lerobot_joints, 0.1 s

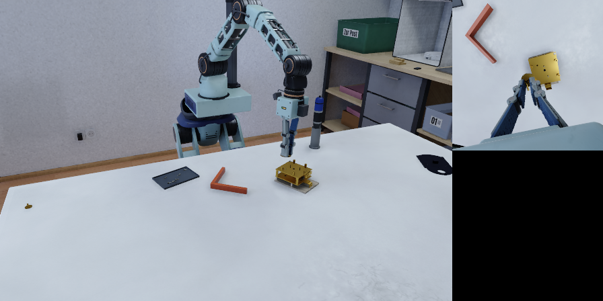R joints -11 43 -5 76 -2 60 -17, 631 56 144, 4 -8 -100, -42 90 -9, 12. Torso joints 307. Base. Camera 1583 -517 663, -85 31 -43, 35 94 -1
{"j1.pos": -10.7, "j2.pos": 43.2, "j3.pos": -5.1, "j4.pos": 75.6, "j5.pos": -1.5, "j6.pos": 59.5, "j7.pos": -17.5, "grip.pos": 9, "t1.pos": 307.2, "forward.pos": 0.0, "left.pos": 0.0, "turn_left.pos": 0.0}

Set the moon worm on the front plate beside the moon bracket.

{"j1.pos": -10.7, "j2.pos": 43.2, "j3.pos": -5.1, "j4.pos": 75.6, "j5.pos": -1.5, "j6.pos": 59.5, "j7.pos": -17.5, "grip.pos": 0, "t1.pos": 307.2, "forward.pos": 0.0, "left.pos": 19.8, "turn_left.pos": 0.0}
